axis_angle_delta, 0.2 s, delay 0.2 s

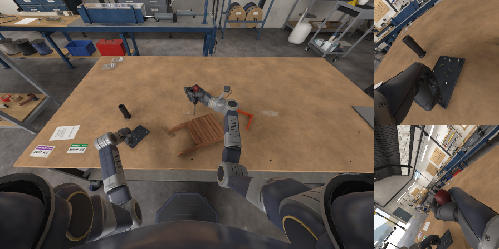R 575 21 283, -23 97 4, 97 23 6, 0, tips 35 65 102, 20 38 68, 5 37 68, -9 32 64, -21 30 62. L 471 340 13, 2 -10 -99, -97 -26 0, 1, tips 17 -35 106, 18 -59 108, 6 -44 74, -10 -40 66, -21 -39 60. Base. Head 0 55. Camera 106 1 699, 57 0 -82, 0 -100 0

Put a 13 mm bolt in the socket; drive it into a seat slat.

right position: 0.0 0.0 0.0; rotation: -0.96 -0.29 0.02 0.3; thumb: -0.1 0.7 -0.5; index: 0.1 0.8 -1.3; middle: -0.1 0.6 -1.2; ring: 0.0 1.0 -1.0; little: 0.0 0.9 -1.3
left position: 0.4 -1.5 -1.6; rotation: -0.04 0.11 0.99 0.5; thumb: 0.0 0.0 0.0; index: 0.0 0.1 0.0; middle: 0.0 0.0 0.0; ring: 0.0 0.0 0.0; little: 0.0 0.0 0.0
base: 0.0 0.0 0.0
